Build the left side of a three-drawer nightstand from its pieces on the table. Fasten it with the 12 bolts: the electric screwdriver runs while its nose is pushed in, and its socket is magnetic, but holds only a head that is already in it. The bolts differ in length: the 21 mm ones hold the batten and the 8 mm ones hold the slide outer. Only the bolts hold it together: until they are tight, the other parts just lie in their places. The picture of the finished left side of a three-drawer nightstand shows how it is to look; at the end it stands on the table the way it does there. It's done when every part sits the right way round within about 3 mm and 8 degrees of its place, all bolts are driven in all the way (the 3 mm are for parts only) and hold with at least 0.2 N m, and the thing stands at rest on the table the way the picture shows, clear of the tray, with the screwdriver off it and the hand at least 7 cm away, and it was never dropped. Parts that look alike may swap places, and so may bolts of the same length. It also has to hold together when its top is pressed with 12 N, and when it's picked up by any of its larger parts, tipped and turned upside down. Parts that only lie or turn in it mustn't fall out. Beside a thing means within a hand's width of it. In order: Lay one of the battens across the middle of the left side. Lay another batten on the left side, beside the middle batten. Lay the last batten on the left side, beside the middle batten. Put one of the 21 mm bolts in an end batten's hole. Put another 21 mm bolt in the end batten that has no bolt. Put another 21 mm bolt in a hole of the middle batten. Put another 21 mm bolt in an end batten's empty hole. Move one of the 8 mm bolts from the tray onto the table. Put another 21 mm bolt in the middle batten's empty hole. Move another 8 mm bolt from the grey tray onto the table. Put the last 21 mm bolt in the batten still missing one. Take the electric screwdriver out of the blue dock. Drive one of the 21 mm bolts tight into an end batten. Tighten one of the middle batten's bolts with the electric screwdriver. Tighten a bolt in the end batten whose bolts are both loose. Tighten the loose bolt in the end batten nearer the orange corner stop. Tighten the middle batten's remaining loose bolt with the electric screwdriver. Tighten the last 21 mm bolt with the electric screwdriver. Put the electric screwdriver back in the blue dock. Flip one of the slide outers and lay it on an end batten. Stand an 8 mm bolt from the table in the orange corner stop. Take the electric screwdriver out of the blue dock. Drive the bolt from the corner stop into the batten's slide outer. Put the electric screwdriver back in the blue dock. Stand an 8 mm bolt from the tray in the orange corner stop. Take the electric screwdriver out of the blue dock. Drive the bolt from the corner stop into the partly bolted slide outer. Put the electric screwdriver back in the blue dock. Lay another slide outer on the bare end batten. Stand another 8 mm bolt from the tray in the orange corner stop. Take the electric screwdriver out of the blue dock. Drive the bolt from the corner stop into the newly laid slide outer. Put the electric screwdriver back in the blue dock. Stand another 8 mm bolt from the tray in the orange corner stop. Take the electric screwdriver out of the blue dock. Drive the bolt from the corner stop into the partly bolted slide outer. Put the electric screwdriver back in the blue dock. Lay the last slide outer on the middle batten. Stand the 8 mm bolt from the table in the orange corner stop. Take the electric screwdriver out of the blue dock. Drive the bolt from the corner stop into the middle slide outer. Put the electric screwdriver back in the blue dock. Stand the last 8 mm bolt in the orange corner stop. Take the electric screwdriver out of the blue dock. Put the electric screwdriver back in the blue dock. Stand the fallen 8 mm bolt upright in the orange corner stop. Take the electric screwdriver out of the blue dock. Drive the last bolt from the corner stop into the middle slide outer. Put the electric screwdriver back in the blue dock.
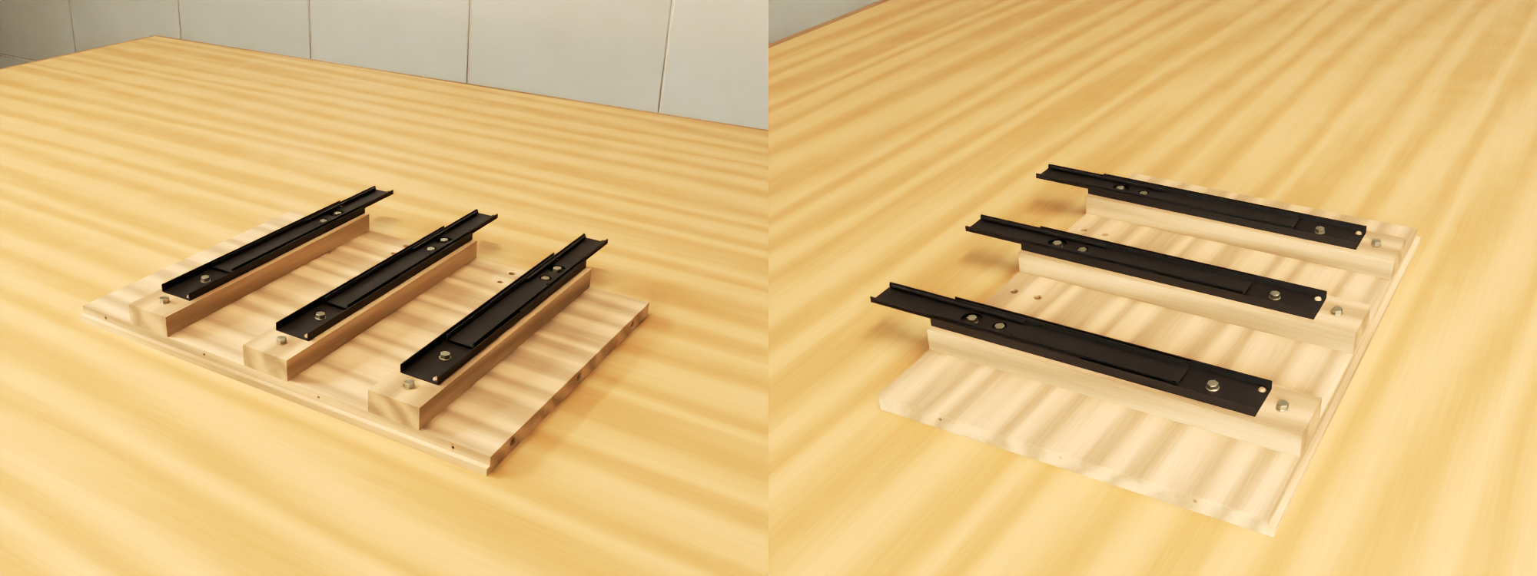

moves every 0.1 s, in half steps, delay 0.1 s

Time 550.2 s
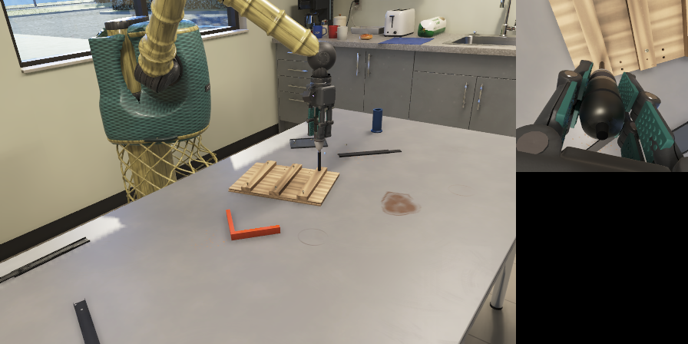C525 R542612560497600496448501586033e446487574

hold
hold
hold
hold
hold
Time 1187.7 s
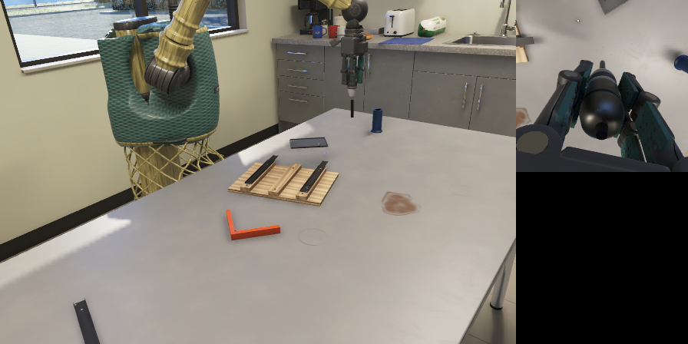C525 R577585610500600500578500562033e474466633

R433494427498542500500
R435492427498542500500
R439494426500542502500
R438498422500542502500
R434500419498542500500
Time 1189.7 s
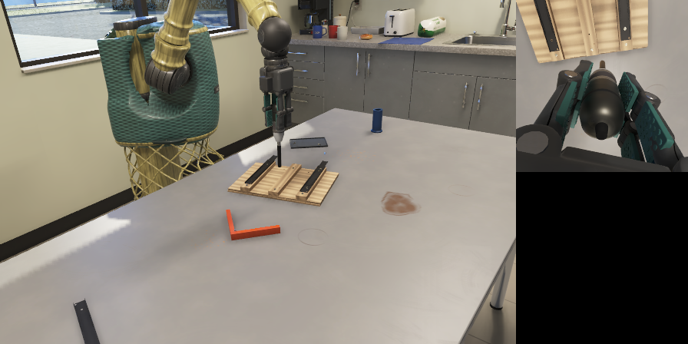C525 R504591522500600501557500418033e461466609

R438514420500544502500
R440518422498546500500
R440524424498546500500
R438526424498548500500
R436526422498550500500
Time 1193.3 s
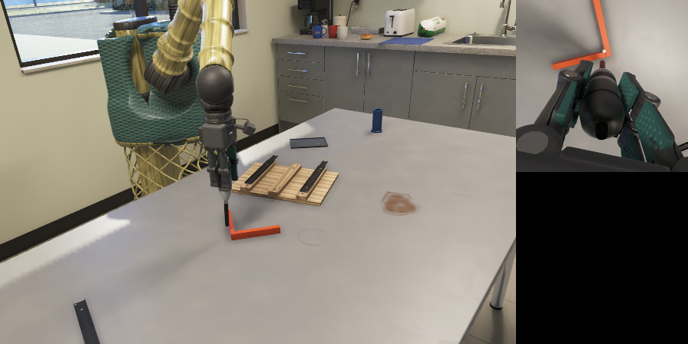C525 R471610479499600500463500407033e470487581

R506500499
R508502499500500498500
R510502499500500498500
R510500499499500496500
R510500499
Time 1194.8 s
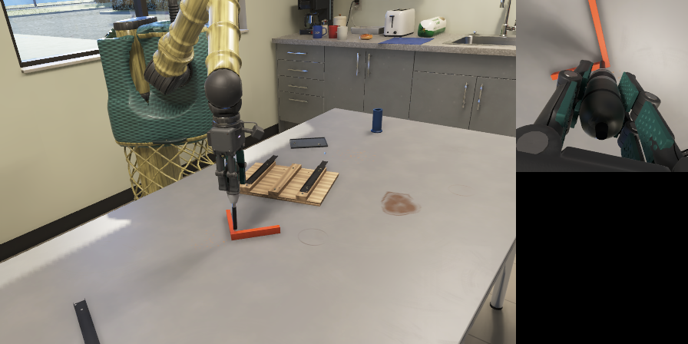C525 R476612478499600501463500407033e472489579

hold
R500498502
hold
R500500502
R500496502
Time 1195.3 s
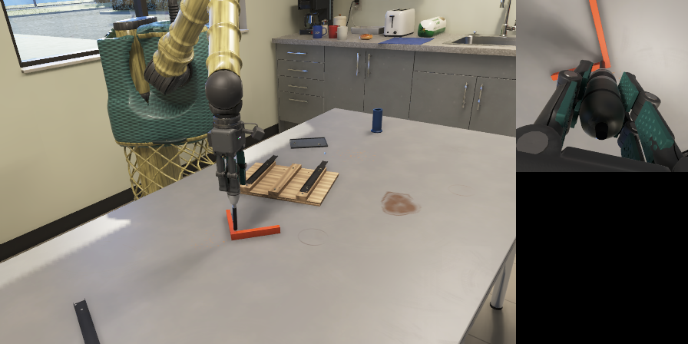C525 R476612479499600501463500407033e472489579

hold
hold
hold
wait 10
R496498501500500498500
R492500499499500494500
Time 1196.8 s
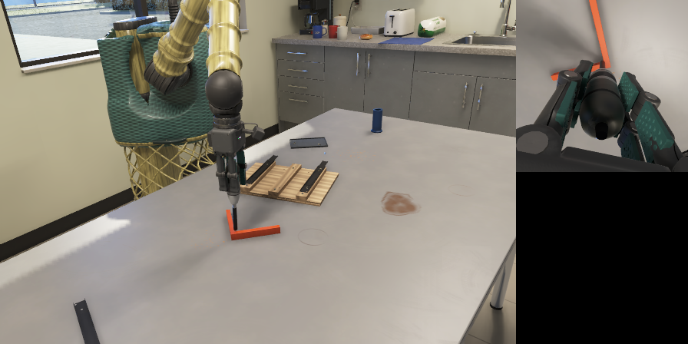C525 R476612479500600501463500407033e472489579

R492500499499500494500
R494498499
R498498500500500500500
R500498500
hold
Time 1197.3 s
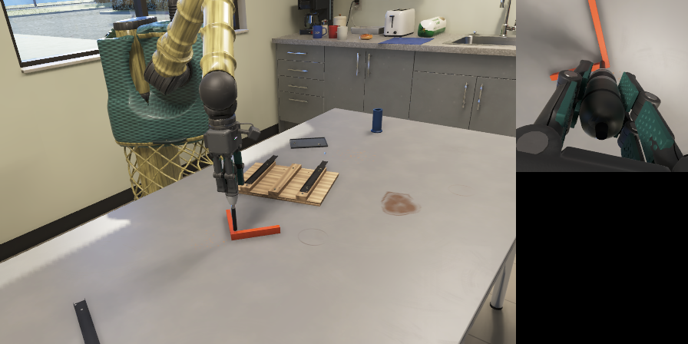C525 R475613478503600501463502407033e469488578

hold
hold
hold
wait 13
R500496502498494500500
R500496502498482500500
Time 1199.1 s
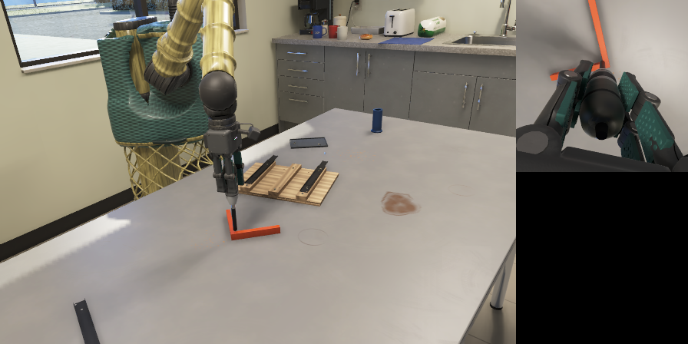C525 R474613478503600501464502407033e469488578

R500496502500472500500
R498498500500468500500
R498498500500468500500
R500496500498468500500
R500496502498468500500
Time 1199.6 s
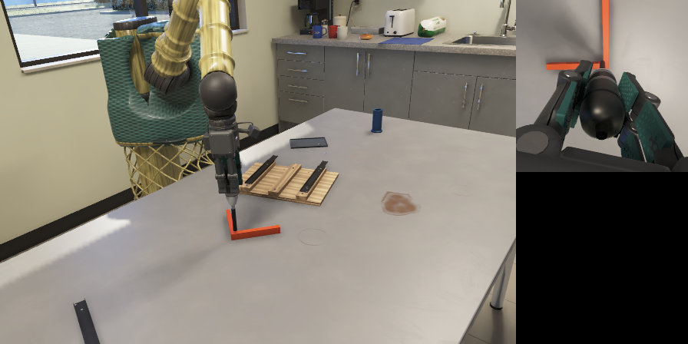C525 R474613478503600502490502400033e463486575

R498496502498470500500
R498496502498470500500
R498496500500468500500
R498496500500468500500
R498496502498468500500
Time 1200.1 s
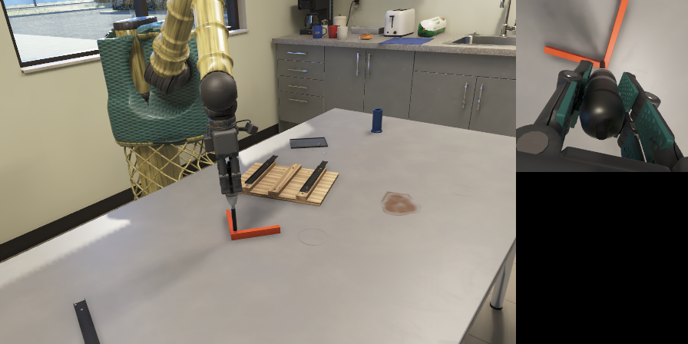C525 R474613478502600503521502402033e456485573

R500496502498476502500
R500496502498488502500
hold
hold
hold
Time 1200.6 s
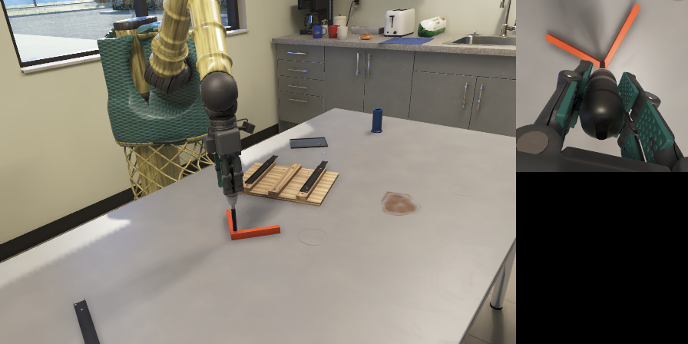C525 R474613478502600502535502406033e454484572

hold
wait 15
R498498502
hold
R498498502
R500496502500500500500
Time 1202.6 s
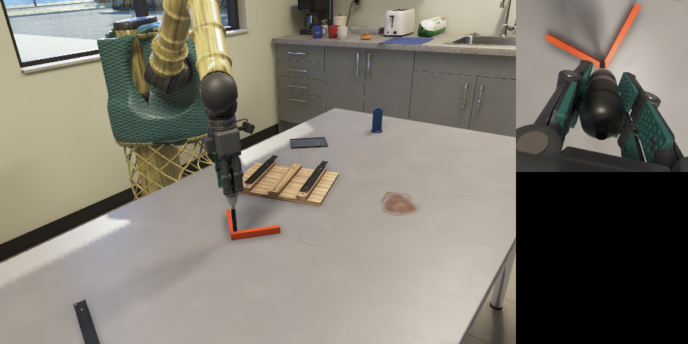C525 R474613478502600502535501406033e454484572

hold
hold
hold
hold
hold
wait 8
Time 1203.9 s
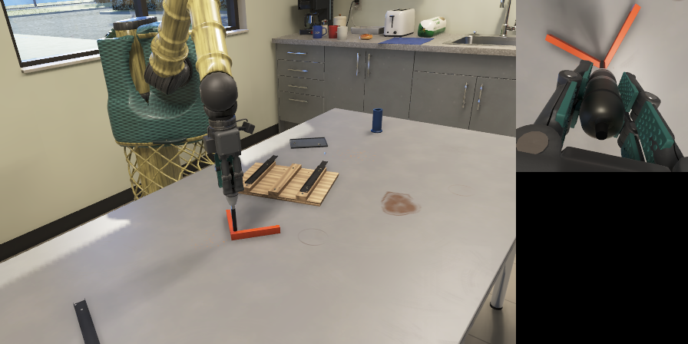C525 R474613478502600502535502406033e454484572

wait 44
R500494502500500502500
R500490502
R500486500
R498482500
R498478502
R499474506498502500500
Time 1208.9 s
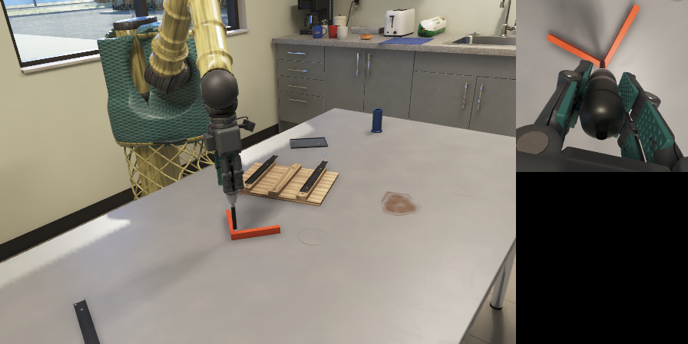C525 R474611478502600503535502406033e454483573

R502470514500506500500
R502468528500510500500
R504470542500514500500
R508470557500518500500
R511470573500522500500
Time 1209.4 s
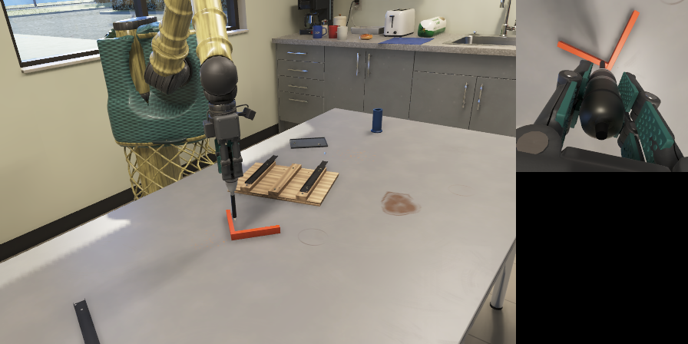C525 R475604485502600502526502403033e456477583

R510474583500524500500
R509480592502526502500
R511486593502528502500
R512492595502528500500
R512496595500526500500
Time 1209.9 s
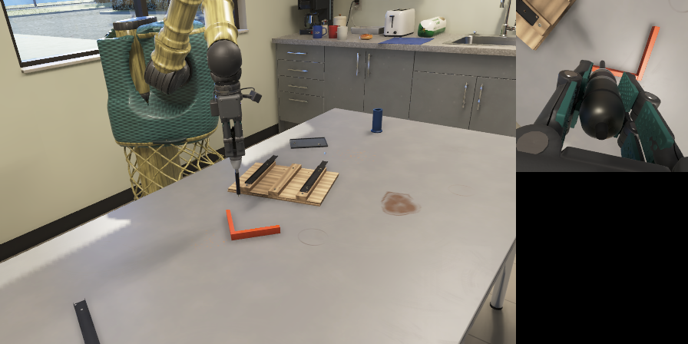C525 R478599509502600501501501400033e464468605

R512500595500526500500e519482578
R514506595502526500500
R516510595502528500500
R515512589502528500500
R514512581502524500500
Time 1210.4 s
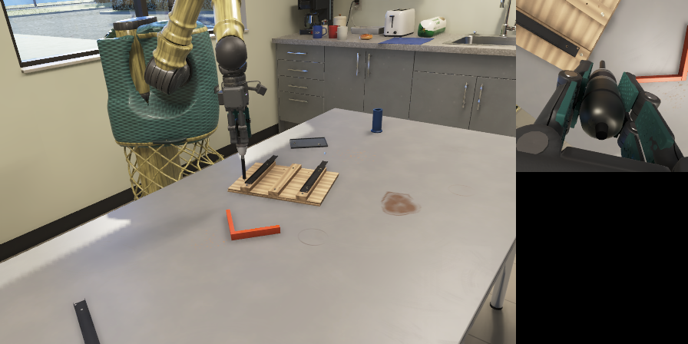C525 R482601535503600501475501403033e470465627

R510512567500520500500
R506514556500518500500
R504516544502514500500
R502514528502510500500
R500508514500506500500
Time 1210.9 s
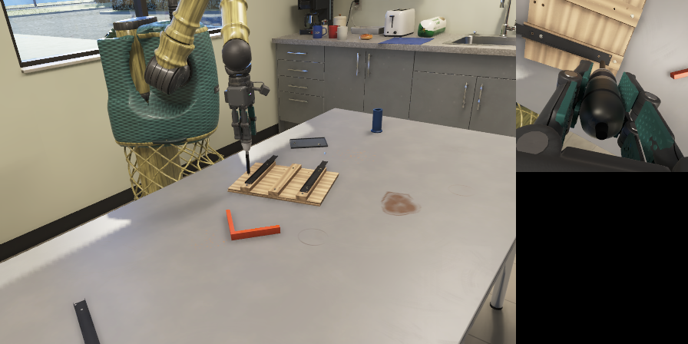C525 R484605550503600500460502408033e474466637

R499502506
R501498504500502500500
hold
hold
hold
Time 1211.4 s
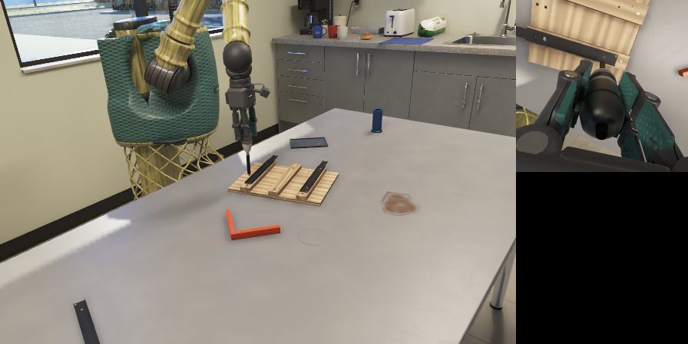C525 R484607552503600501457502410033e475466639

hold
hold
hold
hold
hold
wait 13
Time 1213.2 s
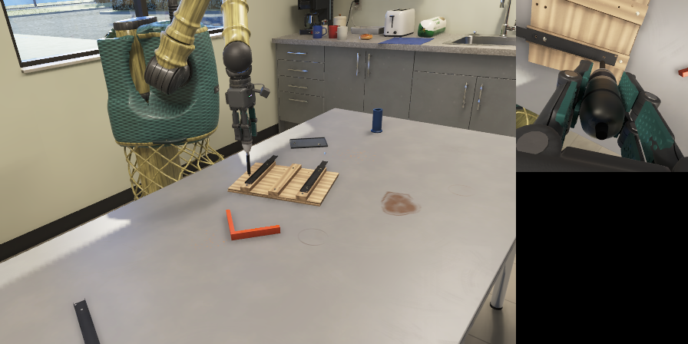C525 R484607552503600501457502410033e475466638

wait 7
R502500500
R504502497
R504504497
R504504497
R504504497500498500500
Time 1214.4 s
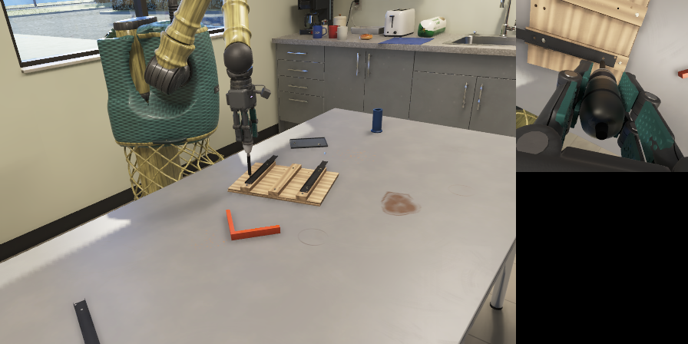C525 R485608551503600501457502410033e476467637

R504502497
hold
hold
R500498502
hold
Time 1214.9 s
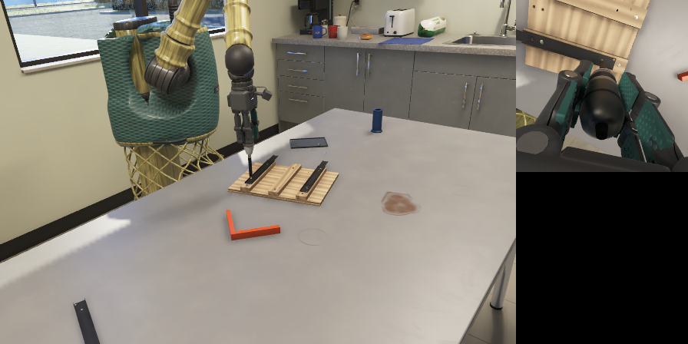C525 R485609551503600501457502410033e476467636

hold
hold
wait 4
R500498502
R502500502
R502502500
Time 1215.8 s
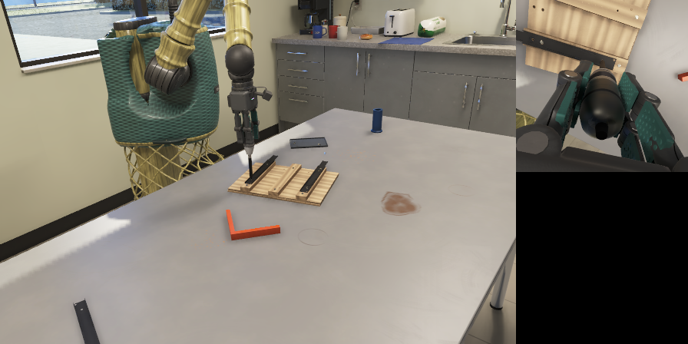C525 R485609551503600501457502410033e476467636

hold
R500500500
R500500502
R500502502
R500502502
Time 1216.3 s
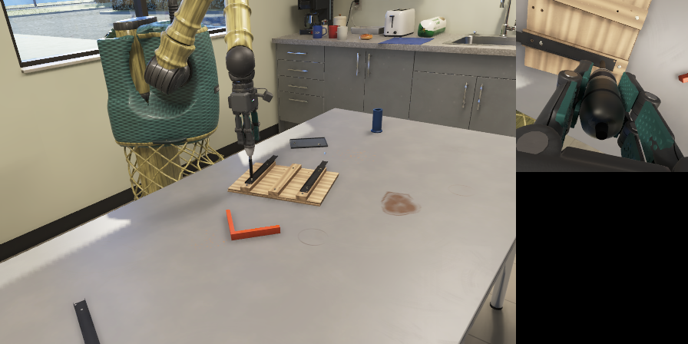C525 R486610551503600501457502410033e477468635

R500502502
R498500500
R498500500
R498500500
R498502500
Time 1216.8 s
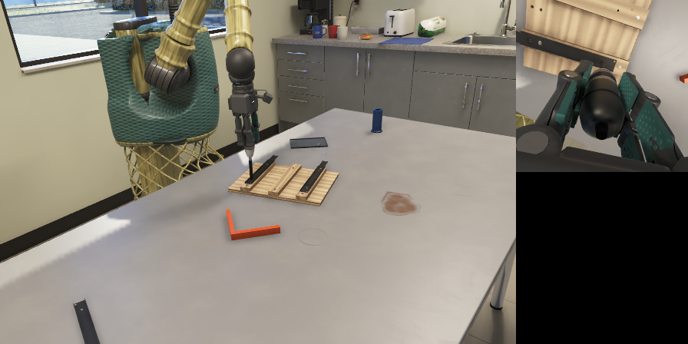C525 R486611551503600501457502410033e477468635

R500498502
R500498502
hold
hold
hold
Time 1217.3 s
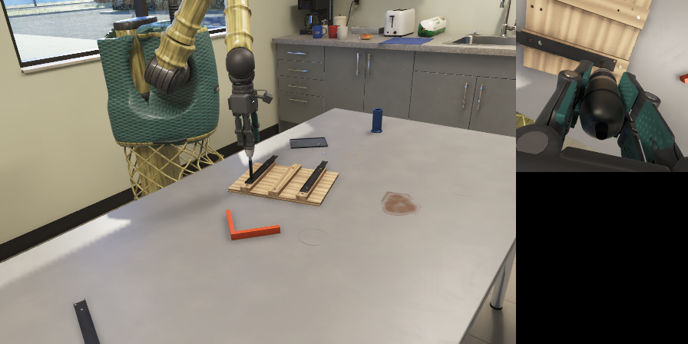C525 R486611551503600501457502410033e477468635

hold
hold
hold
hold
hold
